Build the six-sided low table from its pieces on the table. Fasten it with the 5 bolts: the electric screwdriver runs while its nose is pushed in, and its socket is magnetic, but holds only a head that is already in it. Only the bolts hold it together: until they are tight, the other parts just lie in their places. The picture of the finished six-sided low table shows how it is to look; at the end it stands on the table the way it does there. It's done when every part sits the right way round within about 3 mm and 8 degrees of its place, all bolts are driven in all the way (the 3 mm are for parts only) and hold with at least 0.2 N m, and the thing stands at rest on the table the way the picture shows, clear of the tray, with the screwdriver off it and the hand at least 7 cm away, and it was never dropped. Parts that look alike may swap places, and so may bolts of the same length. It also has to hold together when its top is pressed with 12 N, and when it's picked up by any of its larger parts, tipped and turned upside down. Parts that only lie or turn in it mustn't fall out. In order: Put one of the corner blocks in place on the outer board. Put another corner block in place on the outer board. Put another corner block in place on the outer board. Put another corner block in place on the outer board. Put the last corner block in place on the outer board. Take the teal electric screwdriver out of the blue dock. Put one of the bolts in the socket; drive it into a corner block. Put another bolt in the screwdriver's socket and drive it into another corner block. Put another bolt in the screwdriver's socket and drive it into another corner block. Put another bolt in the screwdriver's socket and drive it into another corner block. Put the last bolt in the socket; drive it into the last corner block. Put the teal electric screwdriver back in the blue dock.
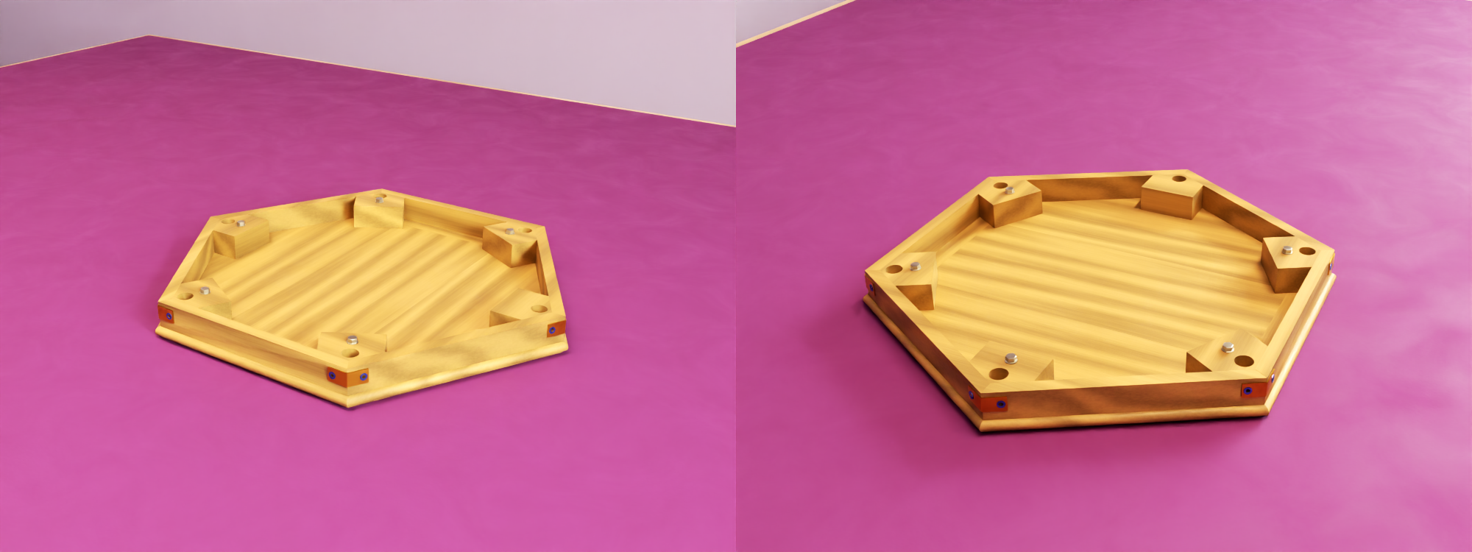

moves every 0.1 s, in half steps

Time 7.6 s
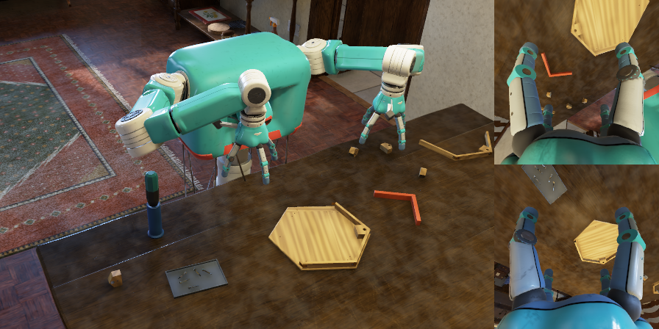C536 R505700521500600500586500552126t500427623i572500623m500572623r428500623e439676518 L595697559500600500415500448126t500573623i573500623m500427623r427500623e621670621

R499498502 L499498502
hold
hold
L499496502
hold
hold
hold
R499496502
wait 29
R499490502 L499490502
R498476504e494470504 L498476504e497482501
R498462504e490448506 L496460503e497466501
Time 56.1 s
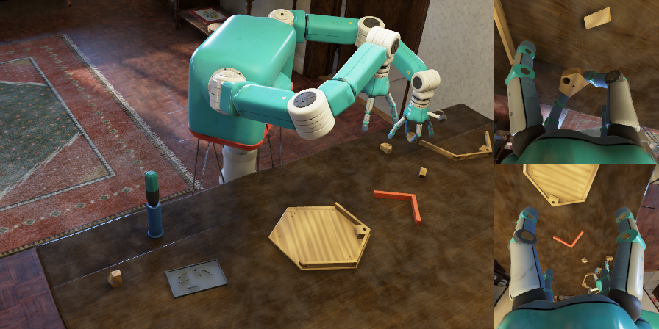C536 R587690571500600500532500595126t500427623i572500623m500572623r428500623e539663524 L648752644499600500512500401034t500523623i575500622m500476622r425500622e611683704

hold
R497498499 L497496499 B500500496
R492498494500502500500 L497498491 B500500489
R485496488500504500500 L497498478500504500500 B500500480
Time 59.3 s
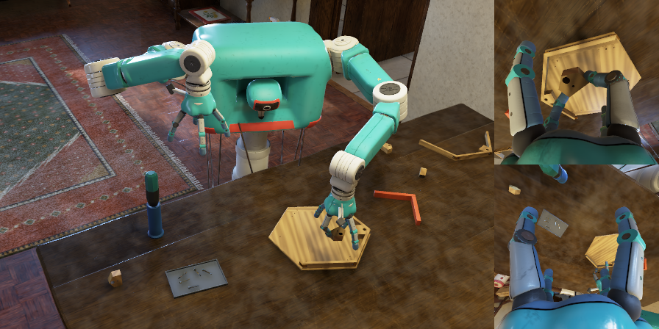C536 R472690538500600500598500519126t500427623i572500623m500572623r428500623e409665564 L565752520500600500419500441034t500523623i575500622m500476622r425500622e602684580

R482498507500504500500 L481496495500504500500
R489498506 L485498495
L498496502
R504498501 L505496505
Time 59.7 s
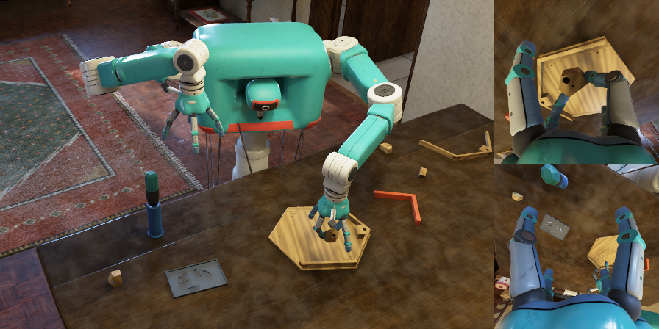C536 R468690540500600500599500516126t500427623i572500623m500572623r428500623e407664567 L560752518500600501417500444034t500523623i575500622m500476622r425500622e599684578

R507498497500498500500 L509496506500498500500
R507498497 L508498503
R500498502500500500500 L500498502500500500500 B500500500
hold
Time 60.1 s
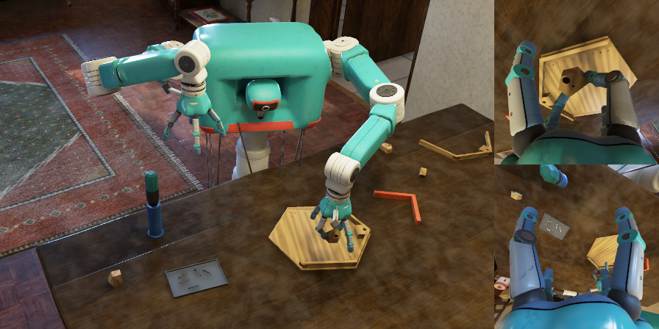C536 R469691539500600500599500516126t500427623i572500623m500572623r428500623e407665567 L562752518500600501418501443034t500523623i575500622m500476622r425500622e600684578

hold
R510496500500498500500 L514496502500496500500
L512500500500498500500
R499498504 L500496502
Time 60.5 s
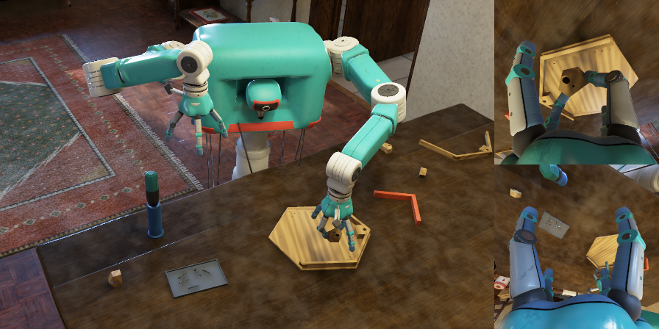C536 R470691538500600500599500517126t500427623i572500623m500572623r428500623e408665566 L563752519500600501418500443034t500523623i575500622m500476622r425500622e601684579

R490496509 L491494503500502500500
R493496505500502500500 L492496501500502500500
R498498500
hold
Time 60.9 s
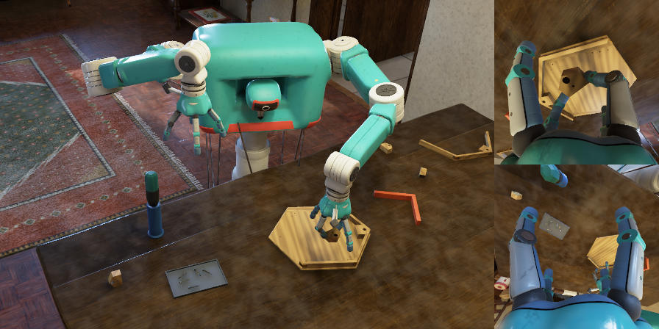C536 R469691539500600500599500516126t500427623i572500623m500572623r428500623e408665566 L562752518500600501418500443034t500523623i575500622m500476622r425500622e600684579

hold
hold
hold
hold
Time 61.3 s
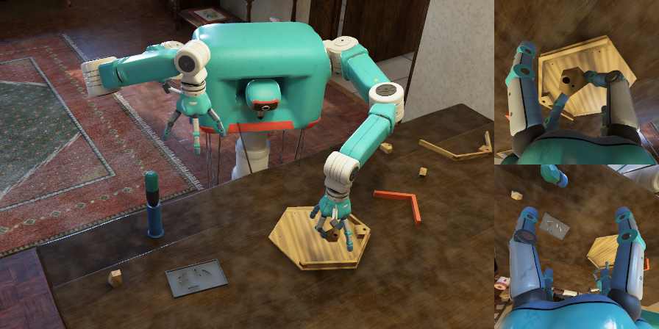C536 R469691539500600500599500516126t500427623i572500623m500572623r428500623e407665566 L562752519500600501418500443034t500523623i575500622m500476622r425500622e600684578

L498496502
hold
hold
hold
hold
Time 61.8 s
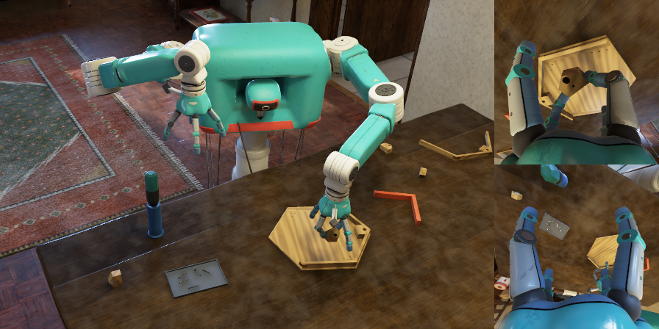C536 R469691539500600500599500516126t500427623i572500623m500572623r428500623e408665566 L561752519500600501418500443034t500523623i575500622m500476622r425500622e600684578

hold
hold
hold
hold
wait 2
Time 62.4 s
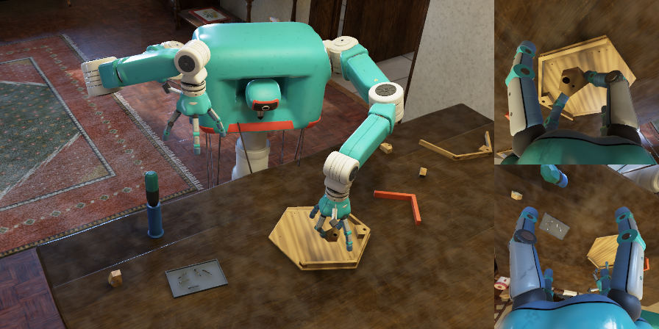C536 R469691539500600500599500516126t500427623i572500623m500572623r428500623e408665566 L561752519500600501418500443034t500523623i575500622m500476622r425500622e600684578

hold
hold
hold
hold
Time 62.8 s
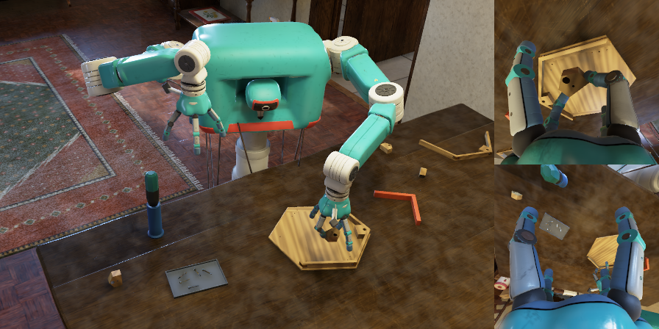C536 R469691539500600500599500516126t500427623i572500623m500572623r428500623e408665566 L561752519500600501418500443034t500523623i575500622m500476622r425500622e600684578

hold
hold
L502498502
hold
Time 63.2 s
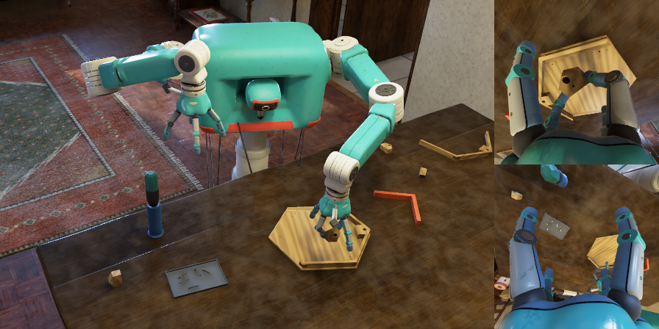C536 R469691539500600500599500516126t500427623i572500623m500572623r428500623e408665566 L561752519500600501418500443034t500523623i575500622m500476622r425500622e600684578

hold
hold
hold
hold
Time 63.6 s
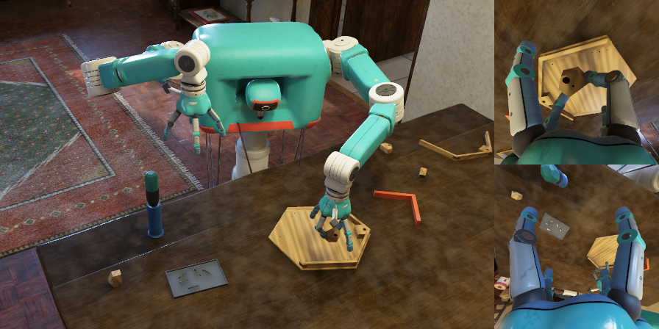C536 R469691539500600500599500516126t500427623i572500623m500572623r428500623e408665566 L562752519500600501418500443034t500523623i575500622m500476622r425500622e600684578

hold
hold
hold
hold
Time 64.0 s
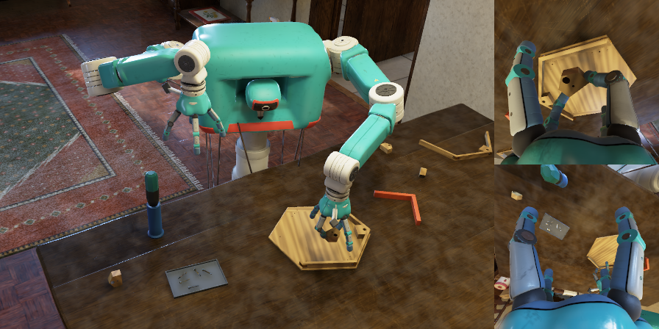C536 R469691539500600500599500516126t500427623i572500623m500572623r428500623e407665566 L561752519500600501418500443034t500523623i575500622m500476622r425500622e600684578

hold
hold
hold
hold
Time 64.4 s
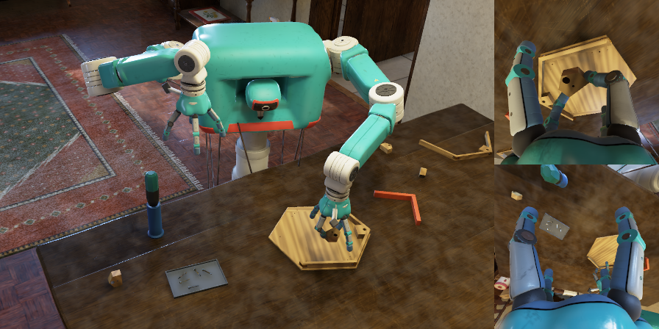C536 R469691539500600500599500516126t500427623i572500623m500572623r428500623e407665566 L561752519500600501418500443034t500523623i575500622m500476622r425500622e600684578

hold
hold
hold
hold
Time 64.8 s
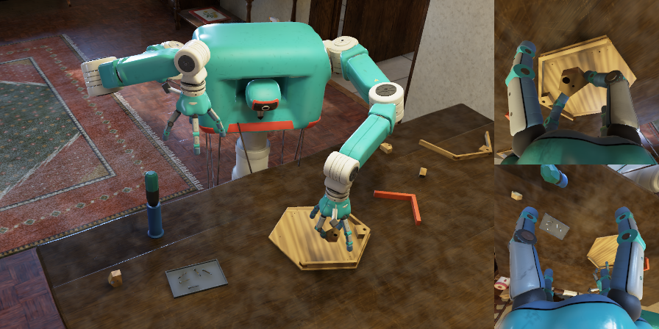C536 R469691539500600500599500516126t500427623i572500623m500572623r428500623e407665566 L561752519500600501418500443034t500523623i575500622m500476622r425500622e600684578

hold
hold
hold
hold
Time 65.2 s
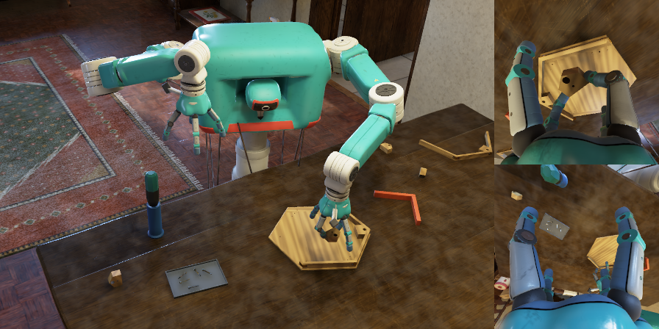C536 R469691539500600500599500516126t500427623i572500623m500572623r428500623e407665566 L561752519500600501418500443034t500523623i575500622m500476622r425500622e600684578

hold
hold
hold
hold
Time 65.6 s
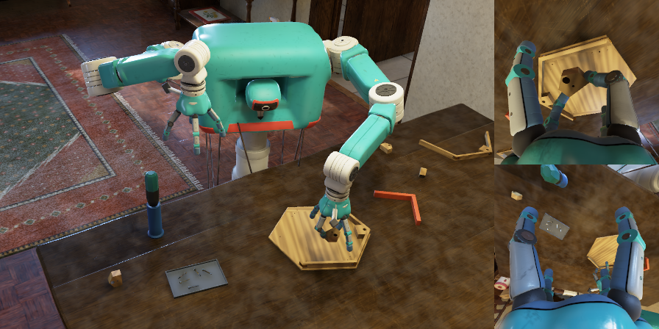C536 R469691539500600500599500516126t500427623i572500623m500572623r428500623e407665566 L561752519500600501418500443034t500523623i575500622m500476622r425500622e600684578

hold
hold
hold
hold
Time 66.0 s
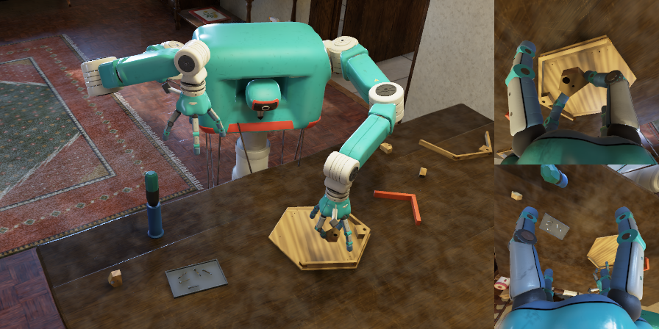C536 R469691539500600500599500516126t500427623i572500623m500572623r428500623e407665566 L561752519500600501418500443034t500523623i575500622m500476622r425500622e600684578

hold
hold
hold
hold
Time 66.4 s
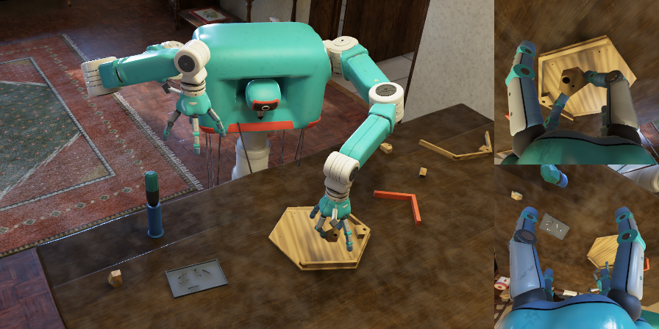C536 R469691539500600500599500516126t500427623i572500623m500572623r428500623e407665566 L561752519500600501418500443034t500523623i575500622m500476622r425500622e600684578

hold
hold
hold
hold
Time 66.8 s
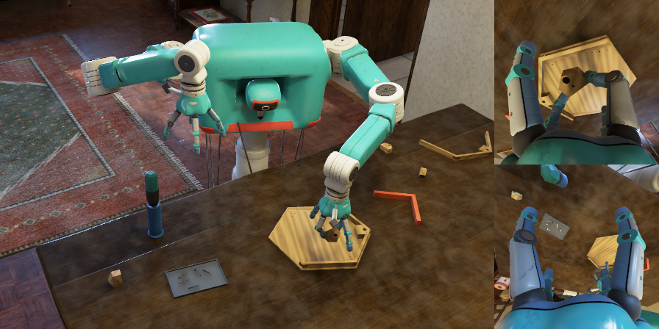C536 R469691539500600500599500516126t500427623i572500623m500572623r428500623e407665566 L561752519500600501418500443034t500523623i575500622m500476622r425500622e600684578

hold
hold
hold
hold
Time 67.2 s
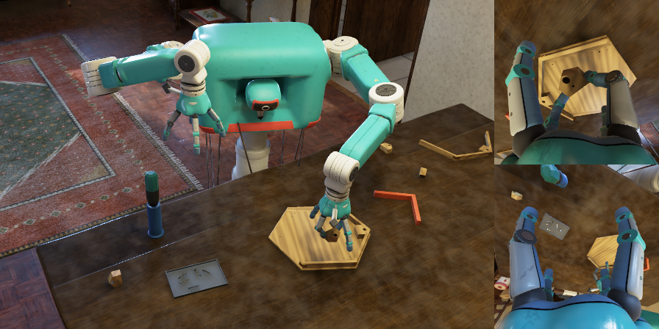C536 R469691539500600500599500516126t500427623i572500623m500572623r428500623e407665566 L561752519500600501418500443034t500523623i575500622m500476622r425500622e600684578

hold
hold
hold
hold
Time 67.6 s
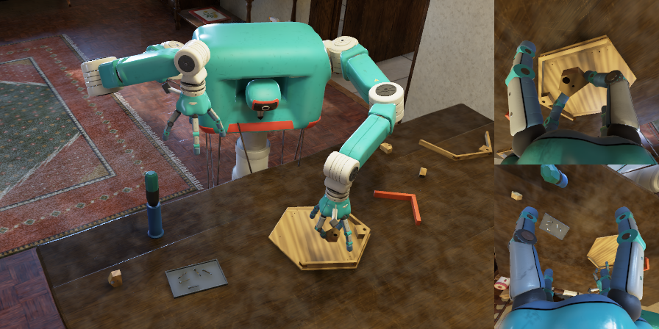C536 R469691539500600500599500516126t500427623i572500623m500572623r428500623e407665566 L561752519500600501418500443034t500523623i575500622m500476622r425500622e600684578

hold
hold
Lt500484493
hold
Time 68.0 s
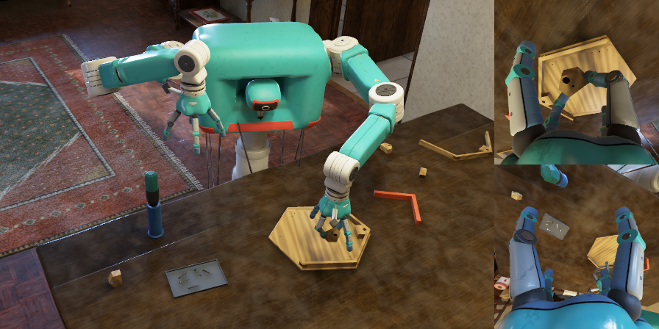C536 R469691539500600500599500516126t500427623i572500623m500572623r428500623e407665566 L561752519500600501418500443034t500523623i575500622m500476622r425500622e600684578

hold
Lm500524488
hold
hold
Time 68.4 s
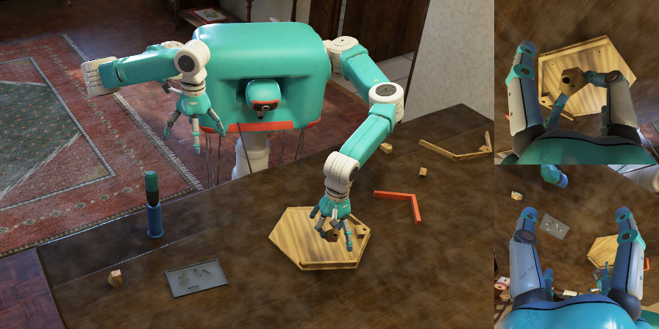C536 R469691539500600500599500516126t500427623i572500623m500572623r428500623e407665566 L561752519500600501418500443034t500523623i575500622m500476622r425500622e600684578

hold
hold
hold
hold
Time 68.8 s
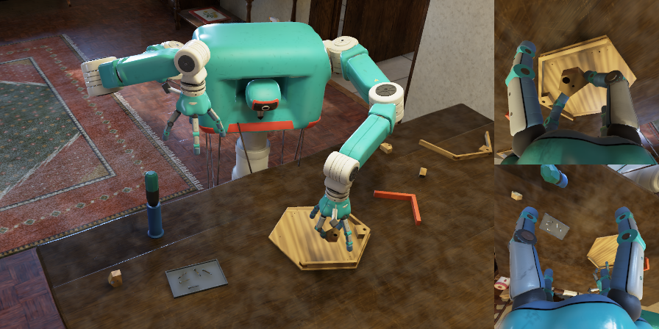C536 R469691539500600500599500516126t500427623i572500623m500572623r428500623e407665566 L561752519500600501418500443034t500523623i575500622m500476622r425500622e600684578

hold
hold
hold
hold
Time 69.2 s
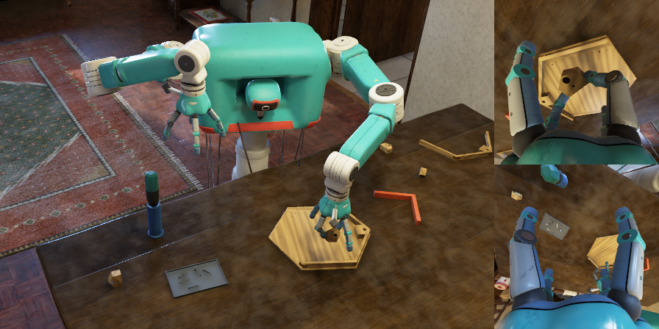C536 R469691539500600500599500516126t500427623i572500623m500572623r428500623e407665566 L561752519500600501418500443034t500523623i575500622m500476622r425500622e600684578

hold
hold
hold
hold
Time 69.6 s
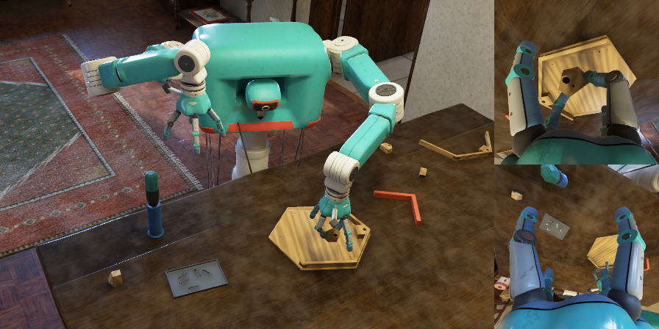C536 R469691539500600500599500516126t500427623i572500623m500572623r428500623e407665566 L561752519500600501418500443034t500523623i575500622m500476622r425500622e600684578

hold
L516504503
L538516504
L554526507
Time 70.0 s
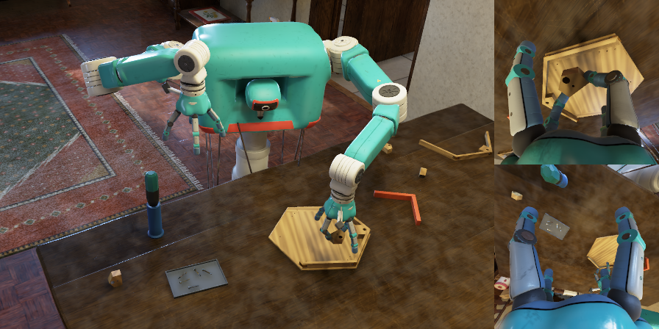C536 R469691539500600500599500516126t500427623i572500623m500572623r428500623e407665566 L567755519500600501417500444034t500523623i575500622m500476622r425500622e602685579

L557534509
L543536507
L526538504
L512536502
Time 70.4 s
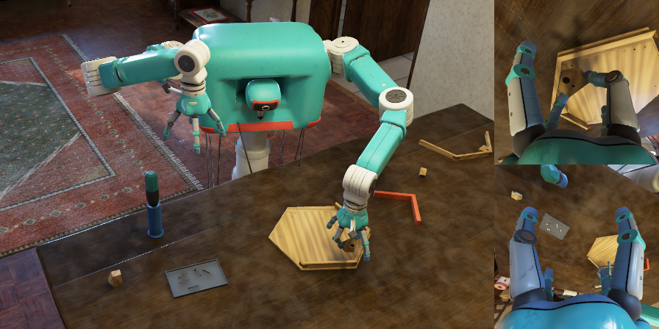C536 R469691539500600500599500516126t500427623i572500623m500572623r428500623e407665566 L575764520500600501418500443034t500523623i575500622m500476622r425500622e608689581

L502530502
L500518502
hold
hold
L500496502
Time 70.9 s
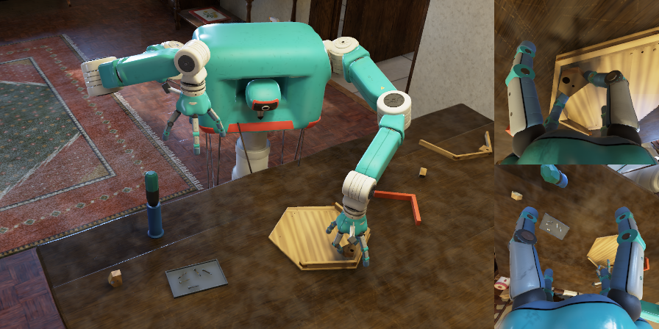C536 R469691539500600500599500516126t500427623i572500623m500572623r428500623e407665566 L575767520500600501418500443034t500523623i575500622m500476622r425500622e607692581

hold
hold
hold
hold
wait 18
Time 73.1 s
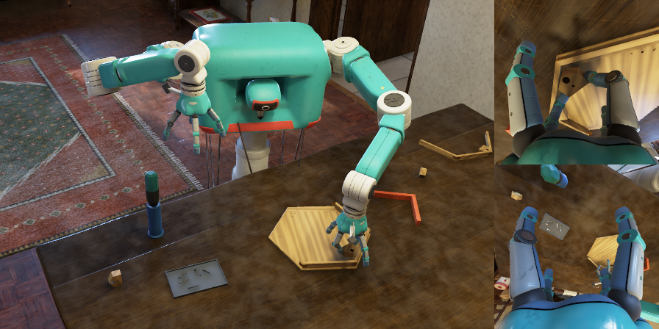C536 R469691539500600500599500516126t500427623i572500623m500572623r428500623e407665566 L575767520500600501418500443034t500523623i575500622m500476622r425500622e607692581

hold
hold
hold
hold
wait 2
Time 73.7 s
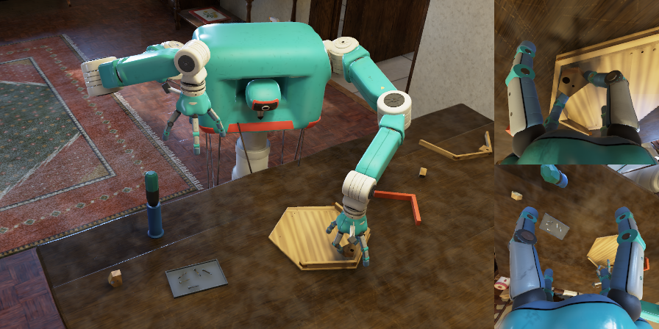C536 R469691539500600500599500516126t500427623i572500623m500572623r428500623e407665566 L575767520500600501418500443034t500523623i575500622m500476622r425500622e607692581

hold
hold
hold
hold
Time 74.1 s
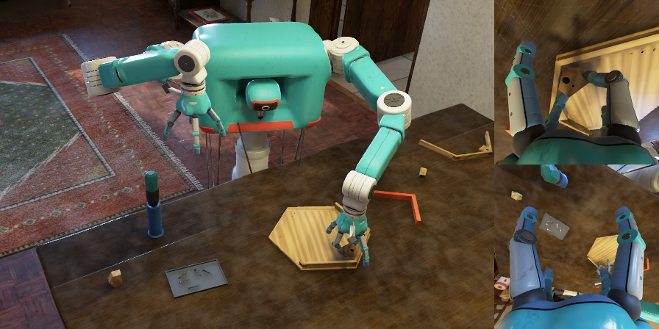C536 R469691539500600500599500516126t500427623i572500623m500572623r428500623e407665566 L575767520500600501418500443034t500523623i575500622m500476622r425500622e607692581

L500500502500498500500
L502506502
L502514500500498502500
L502516500
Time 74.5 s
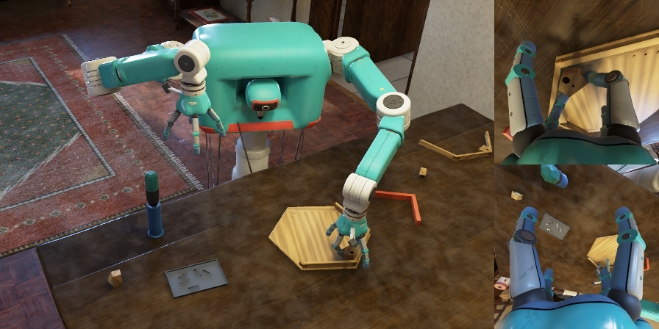C536 R469691539500600500599500516126t500427623i572500623m500572623r428500623e407665566 L575770520499600501418500442034t500523623i575500622m500476622r425500622e607694581

L502514500
L502510498
L502506498
hold
